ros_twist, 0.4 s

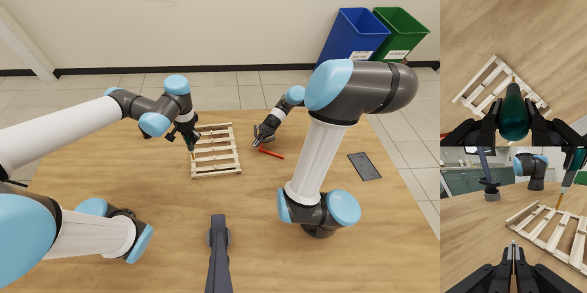R 413 -201 79, -66 63 -41, 69 72 -1, 2. L 369 115 192, -1 1 -100, 64 77 0, 37. Camera -91 -2 850, 53 -2 -85, -3 -100 0

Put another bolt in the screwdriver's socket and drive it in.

right_twist: {linear: {x: 0.002, y: 0.017, z: -0.028}, angular: {x: 0.04, y: 0.02, z: -0.01}}
right_gripper: {position: 0.000}
left_twist: {linear: {x: 0.000, y: 0.000, z: 0.000}, angular: {x: 0.00, y: 0.00, z: 0.00}}
left_gripper: {position: 0.027}
